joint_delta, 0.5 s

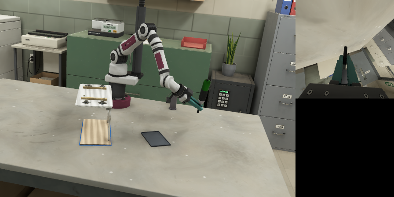R joints -50 47 101 71 58 -123, 174 494 116, -39 73 -57, -89 -13 43, 11. Camera 1778 473 669, -94 -15 -32, -19 98 9

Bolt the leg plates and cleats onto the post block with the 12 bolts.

R504466493428486428490
